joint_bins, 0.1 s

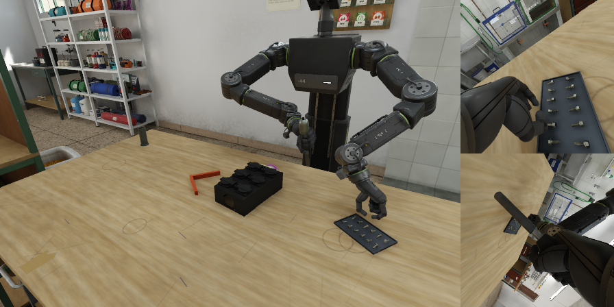R joints 71 21 -106 108 -12 -41 10, 501 107 176, 92 17 -35, -22 97 -8, 0, tips 30 55 85, 16 28 63, 5 26 63, -7 23 60, -18 22 60. L joints 66 43 -99 78 41 -81 144, 560 354 31, 21 -1 -98, -4 -100 0, 4, tips 15 -27 90, 15 -51 92, 6 -37 62, -8 -34 55, -18 -33 50. Torso joints 749. Base. Camera 1338 426 577, -72 -55 -42, -59 81 -5

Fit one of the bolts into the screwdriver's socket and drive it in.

127 128 128 127 126 129 128 0 128 128 128 128 128 128 128 128 128 128 128 128 128 128 128 129 127 124 126 130 130 130 13 128 128 128 128 128 128 128 128 128 128 128 128 128 128 128 130 128 128 128
